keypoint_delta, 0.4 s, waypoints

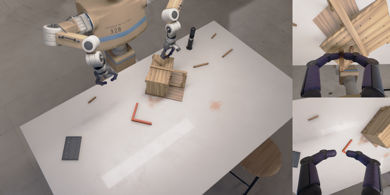R -206 1104 825, 18 98 12, 91 -21 36, 22, tips 0 -19 130, 0 19 131. L 139 1166 1073, -8 100 -6, -73 -9 -68, 7, tips 0 12 129, 0 -11 130. Base. Camera 2135, 0 84 55, 100 0 0

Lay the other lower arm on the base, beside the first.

R491518511455497472466514473t500499500i500500500 L501534499521504517511499508t500492496i500514492 B500500500
